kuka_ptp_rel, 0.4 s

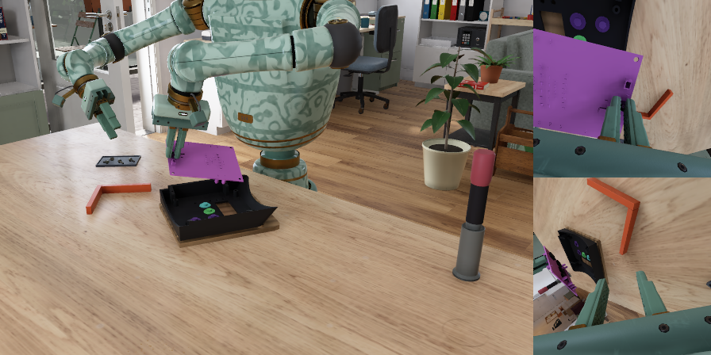R joints 65 50 -65 98 -96 72 23, 499 -137 898, 0 71 -70, -17 -69 -70, 38. L joints 94 42 -91 89 -104 83 76, 551 169 919, 2 -34 -94, 83 -52 20, 7. Torso joints 287. Base. Camera 1223 1035 1284, -69 -62 -37, -66 75 0

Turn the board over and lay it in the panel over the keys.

R: PTP_REL {A1 0.13, A2 0.09, A3 -0.06, A4 0.26, A5 -0.24, A6 0.03, A7 0.18}
L: PTP_REL {A1 1.82, A2 -6.61, A3 -9.11, A4 -4.39, A5 -11.01, A6 5.75, A7 8.53}
L: GRIP(0.4)
